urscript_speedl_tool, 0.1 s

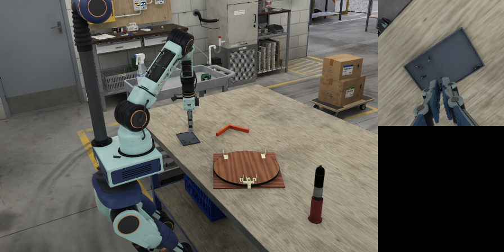R -39 804 1743, 0 100 0, 2 -1 100, 6. Base. Camera 1635, -3 41 91, 100 6 0

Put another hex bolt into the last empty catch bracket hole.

speedl(in_tool([-0.097, -0.084, -0.008, 0.00, -0.01, 1.52]), a=5)
rq_move(243)
set_base([0.000, 0.000, 0.00])
